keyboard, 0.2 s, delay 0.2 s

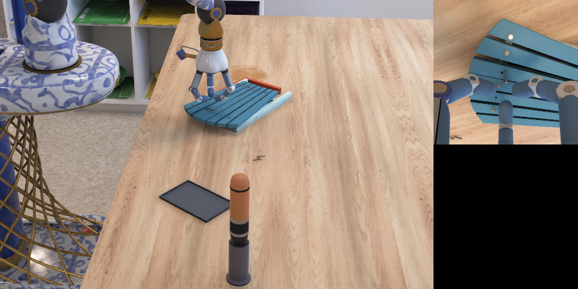R -14 835 1775, 0 100 0, 82 0 57, 21, tips 0 -22 133, 15 9 133, -14 8 133. Base. Camera 903, 0 48 88, 100 0 0

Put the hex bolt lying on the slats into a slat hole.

> x21 thumb 0 10 -4 index -13 -7 -9 middle 13 -8 -8
